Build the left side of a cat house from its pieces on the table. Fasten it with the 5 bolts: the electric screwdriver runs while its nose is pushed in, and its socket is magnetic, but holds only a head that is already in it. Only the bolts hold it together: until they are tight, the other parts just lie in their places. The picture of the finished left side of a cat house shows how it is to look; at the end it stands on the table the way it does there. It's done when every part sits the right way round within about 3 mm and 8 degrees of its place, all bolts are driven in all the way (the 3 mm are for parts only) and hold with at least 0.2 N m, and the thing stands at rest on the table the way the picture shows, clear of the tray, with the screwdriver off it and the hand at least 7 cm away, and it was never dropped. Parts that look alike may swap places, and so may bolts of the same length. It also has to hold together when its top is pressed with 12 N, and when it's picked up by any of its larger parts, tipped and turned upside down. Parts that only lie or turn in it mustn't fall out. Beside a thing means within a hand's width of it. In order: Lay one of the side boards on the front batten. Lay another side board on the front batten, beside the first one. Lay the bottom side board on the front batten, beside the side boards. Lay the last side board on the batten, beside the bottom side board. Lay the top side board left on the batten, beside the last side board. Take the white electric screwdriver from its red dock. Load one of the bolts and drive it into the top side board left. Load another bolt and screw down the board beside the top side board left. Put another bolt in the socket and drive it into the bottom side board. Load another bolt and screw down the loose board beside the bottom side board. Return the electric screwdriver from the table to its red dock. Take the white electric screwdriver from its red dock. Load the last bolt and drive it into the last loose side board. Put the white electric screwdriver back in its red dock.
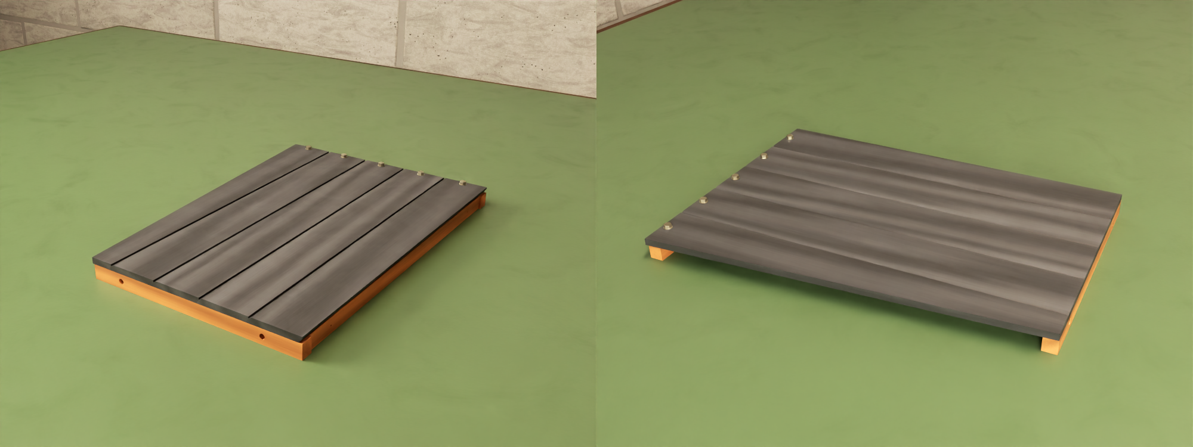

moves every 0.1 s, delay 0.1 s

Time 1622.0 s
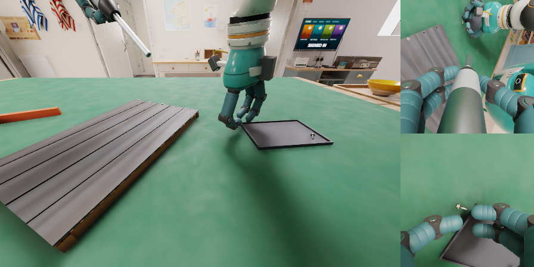C533 R523538316513598512570482569009t500486630i512512630m488513630e582445302 L459486329563568464540431440018t500520645i512484646m488485645e388465286

R501502501498490503500
R500502500498490502500
R500501500498493501500
R500501500499497501500
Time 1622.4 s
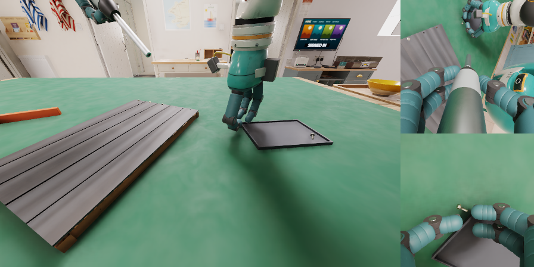C533 R523539316508599511560486579009t500486630i512512630m488513630e585446302 L459486329563568464540431440018t500520645i512484646m488485645e388466286

hold
hold
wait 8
R501501500499499500500
R501503500
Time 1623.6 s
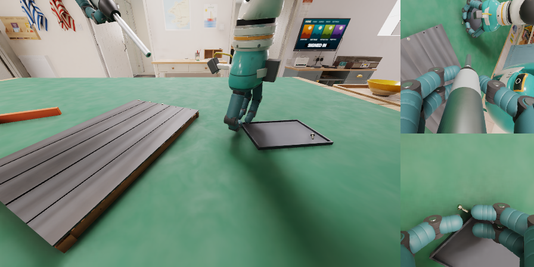C533 R524539316507599510559487580009t500486630i512512630m488513630e585447302 L459486329563568464540431440018t500520645i512484646m488485645e388465286

R501504500
R500504500
R500504500
R501504500
